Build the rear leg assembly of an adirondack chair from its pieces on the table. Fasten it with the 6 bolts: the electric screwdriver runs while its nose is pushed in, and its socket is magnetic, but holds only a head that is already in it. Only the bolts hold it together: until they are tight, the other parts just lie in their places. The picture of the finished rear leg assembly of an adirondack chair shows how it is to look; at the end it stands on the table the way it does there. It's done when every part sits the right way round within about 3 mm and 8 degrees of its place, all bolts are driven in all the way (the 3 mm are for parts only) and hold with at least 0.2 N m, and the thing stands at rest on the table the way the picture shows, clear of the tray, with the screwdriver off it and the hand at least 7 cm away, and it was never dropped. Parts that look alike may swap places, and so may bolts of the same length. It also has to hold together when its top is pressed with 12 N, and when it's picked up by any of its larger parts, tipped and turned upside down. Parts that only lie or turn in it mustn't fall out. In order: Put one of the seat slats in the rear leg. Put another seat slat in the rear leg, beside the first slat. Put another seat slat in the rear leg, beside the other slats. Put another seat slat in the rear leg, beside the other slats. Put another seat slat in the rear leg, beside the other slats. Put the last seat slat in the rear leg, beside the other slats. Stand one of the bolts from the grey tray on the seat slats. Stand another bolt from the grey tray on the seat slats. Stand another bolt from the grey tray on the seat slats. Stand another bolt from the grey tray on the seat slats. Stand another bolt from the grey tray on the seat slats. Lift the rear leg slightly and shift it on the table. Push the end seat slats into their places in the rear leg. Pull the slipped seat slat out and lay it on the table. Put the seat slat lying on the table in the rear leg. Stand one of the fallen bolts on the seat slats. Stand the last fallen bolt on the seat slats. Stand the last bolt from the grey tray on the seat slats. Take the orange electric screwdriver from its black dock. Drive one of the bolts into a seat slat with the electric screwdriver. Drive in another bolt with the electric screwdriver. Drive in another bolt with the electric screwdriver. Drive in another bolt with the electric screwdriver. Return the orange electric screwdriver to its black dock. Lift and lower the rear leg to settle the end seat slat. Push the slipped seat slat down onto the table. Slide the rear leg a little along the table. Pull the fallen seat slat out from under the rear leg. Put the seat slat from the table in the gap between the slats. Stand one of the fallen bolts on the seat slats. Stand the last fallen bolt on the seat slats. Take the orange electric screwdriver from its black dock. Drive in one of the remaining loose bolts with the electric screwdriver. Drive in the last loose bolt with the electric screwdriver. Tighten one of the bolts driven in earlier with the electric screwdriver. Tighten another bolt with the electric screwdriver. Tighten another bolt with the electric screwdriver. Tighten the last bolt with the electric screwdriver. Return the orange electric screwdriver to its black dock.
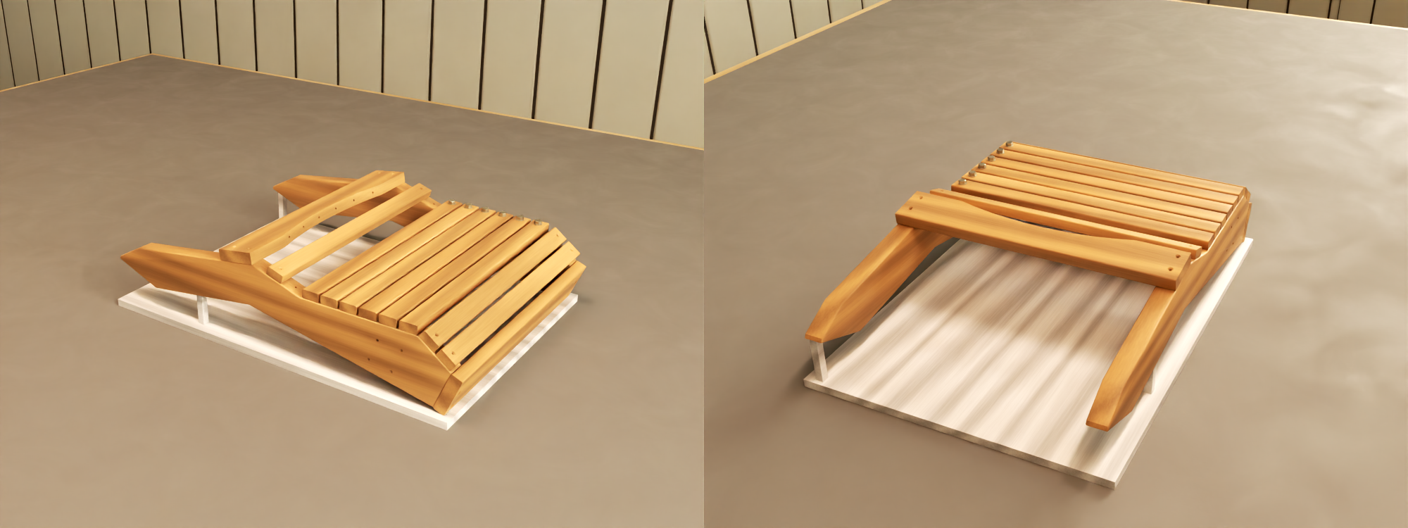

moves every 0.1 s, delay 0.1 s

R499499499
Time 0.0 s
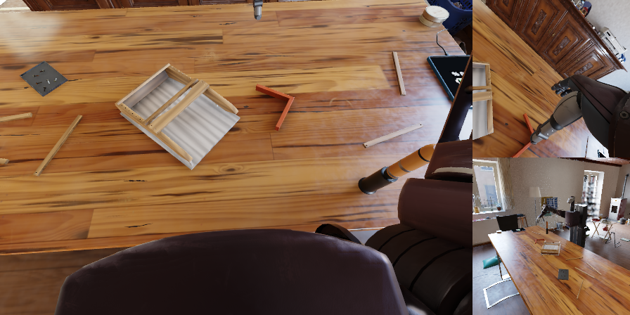C565 R511555357499600501493499600081t513490603i518589604m503589605r489590602l476588586e574520306 E496565

hold
hold
hold
hold
hold
hold
hold
hold
R499500499
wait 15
E500499
E500487
E499467
E498451
E498454
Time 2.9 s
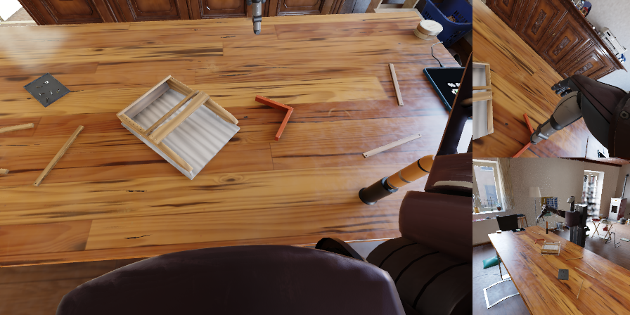C561 R511556355499600501493499600081t513490603i518589604m503589605r489590602l476588586e574521305 E496561

hold
hold
hold
hold
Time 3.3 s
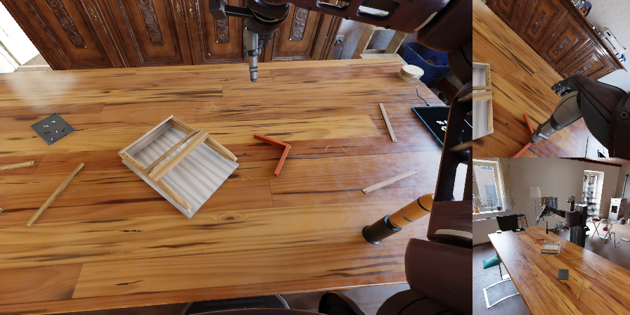C554 R510559354499600501492499600081t513490603i518589604m503589605r489590602l476588586e573524303 E496553

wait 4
Ri499500500m500492500r500497501
Ri497500500m500471494r500480499l501490505
Ri496500500m501453476r501451484l504464503
Ri496500500m502457464r502449462l506447484
Rm502476467r502466457l505456462
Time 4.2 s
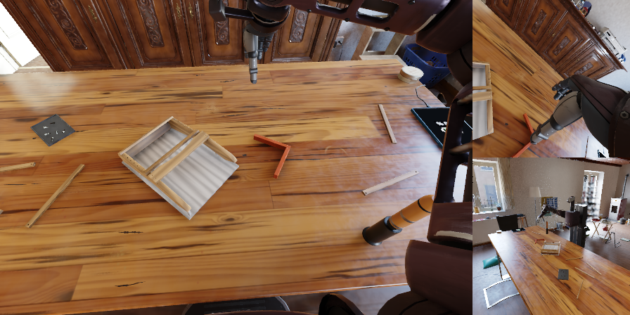C554 R510559353499600501492499600073t513490603i515589604m503561599r489567601l478576591e573524303 E496553

Rm501492481r501489469
Rm500498492
Rm500499495r500500496l500502494
Rr500500498l500501497
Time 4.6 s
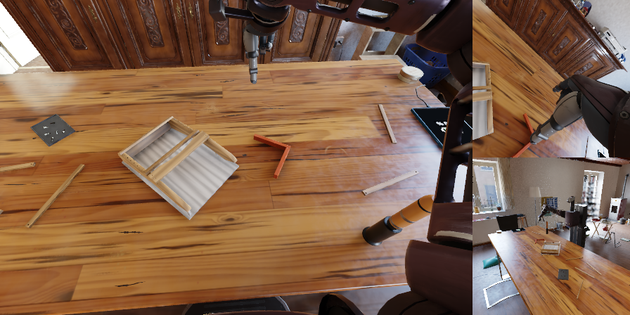C554 R510559353499600501492499600060t513489603i513588604m505537566r491533558l482532554e573524303 E496553

Rm500500498l500501497
hold
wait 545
B500499498
B501495489
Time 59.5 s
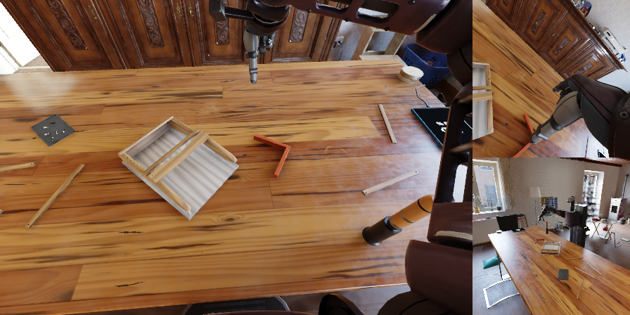C554 R510559353499600501492499600060t513489603i513588604m505536563r491533556l482533550e573524303 E496553

B502488474
B504481458
B504475445
B505470436
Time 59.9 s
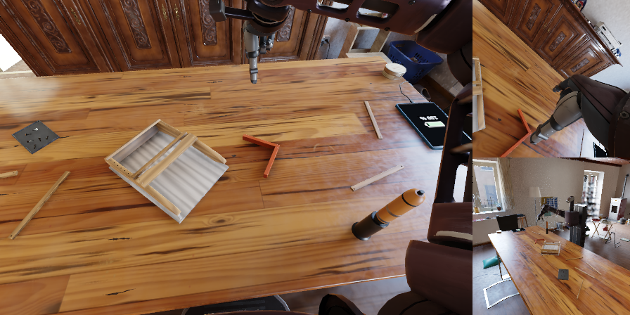C554 R510559353499600501492499600060t513489603i513588604m505536563r491533556l482533550e574524303 E496553

B505466428
B505465425
B505465424
B505466427
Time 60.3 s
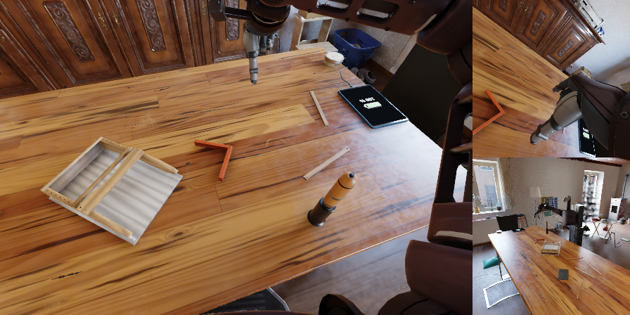C554 R510559353499600501492499600060t513489603i513588604m505536563r491533556l482533550e573524303 E496553

B505470434
B504475445
B503481458
B502487473
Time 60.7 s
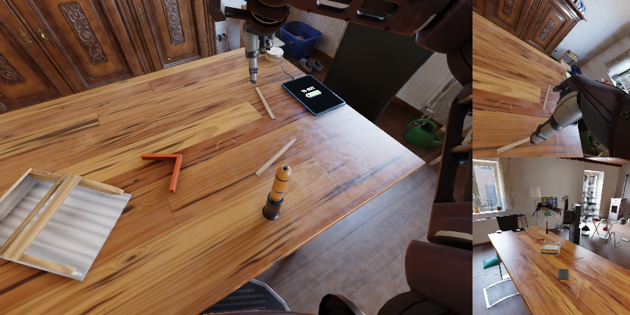C554 R510559353499600501492499600060t513489603i513588604m505536563r491533556l482533550e572524303 E496553

B501495488
hold
hold
hold
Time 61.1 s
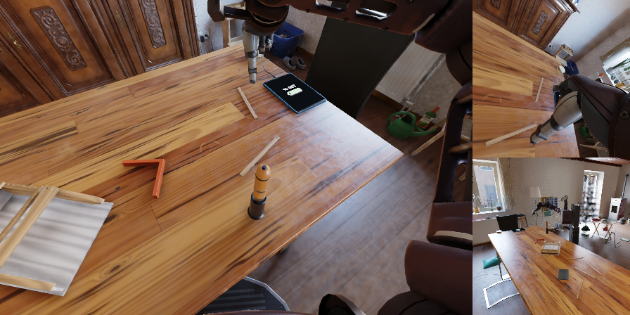C554 R509559353499600501492499600060t513489603i513588604m505536563r491533556l482533550e573524303 E496553

hold
hold
hold
hold
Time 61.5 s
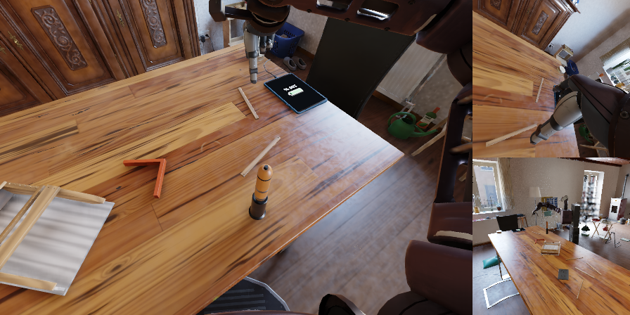C554 R510559353499600501492499600060t513489603i513588604m505536563r491533556l482533550e573524303 E496553

hold
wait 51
R499501499
R499506500499497499500
R499515501497492499500e503515504
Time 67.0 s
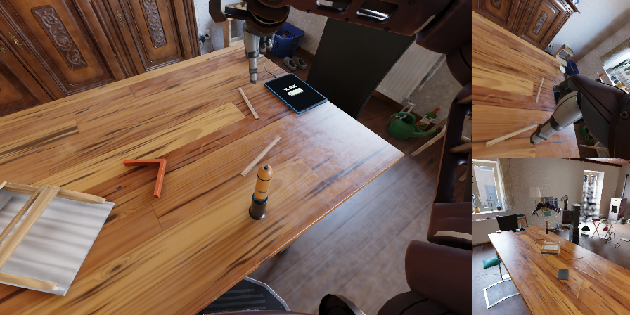C554 R510559353499600501492499600060t513489603i513588604m505536563r491533556l482533550e573524303 E496553

R500527503495487498500e505527507
R502539505493482498500e507538508
R504549505493478498500e508545507
R507557504493476498500e510552505
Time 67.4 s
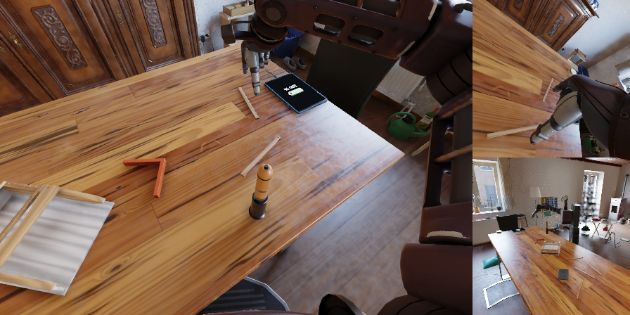C554 R511570355502600494473507596060t513489603i513588604m505536563r491533556l482533550e575532305 E496553

R511563503494475499500e512556500
R514566501495475499500e512556495
R518567498497476499500e513556490
R519562496499478499500e512551486
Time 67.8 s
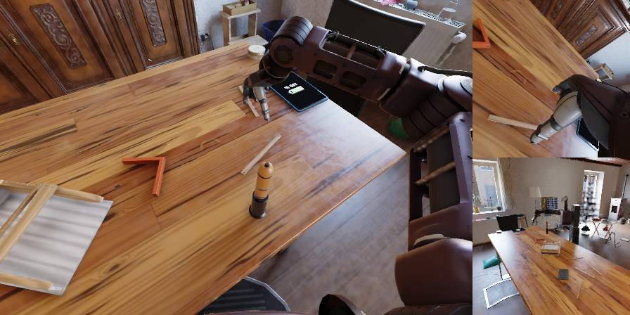C554 R516592356507599487443515581060t513489603i513588604m505536563r491533556l482533550e579550306 E496553

R520555493500482499500e511541484
R517549492500486499500e509535484
R514536493500489499500
R509521496
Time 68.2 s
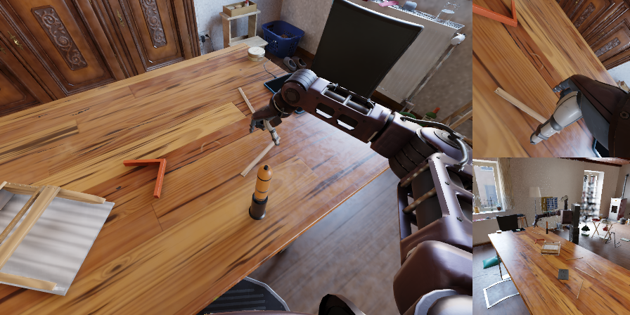C554 R524617354511599488426516566060t513489603i513588604m505536563r491533556l482533550e583571301 E496553

R504509497501497500500
R500502498
hold
hold
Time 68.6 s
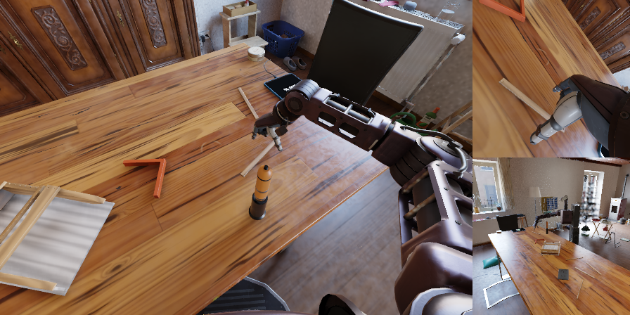C554 R525621354512599490423516562060t513489603i513588604m505536563r491533556l482533550e584574299 E496553

hold
R499500499t500509501i500490501
R499502499t500512501i500488501
R499506499t500515501i500487501
R500512499t500512500i500489500
R500516499t500513500i500489500
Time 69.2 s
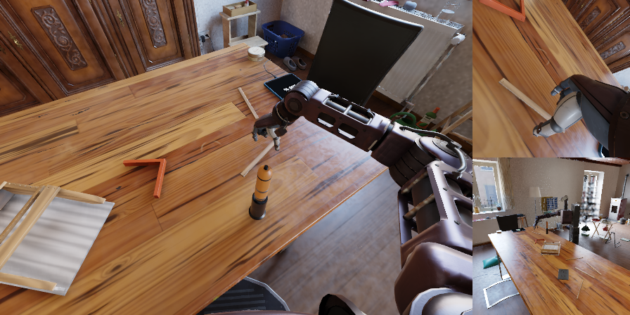C554 R525622354512599490424516563043t513501605i513576606m505536563r491533556l482533550e584574298 E496553

R500519499t500513500i500490500
R499517499t500512500i500489500
R499511499t500509500i500487500
R499506499t500509500i500489500
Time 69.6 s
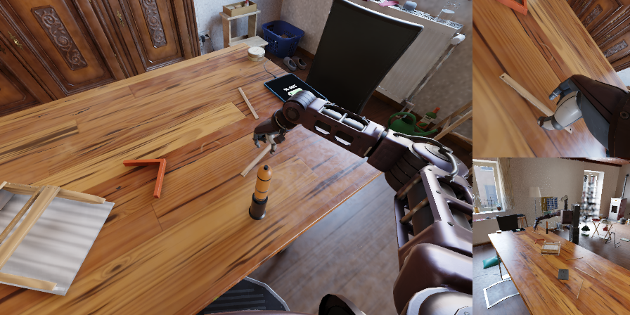C554 R526628354512599489424516563022t513515605i513563606m505536563r491533556l482533550e583578298 E496553

Rt500508500
R499500499t500508498i501490497m500500499r500501499l500500499
Rt502521492i504477490m500500498r500500498l500500498
Rt503529487i506471485m500500497r500500497l501500498
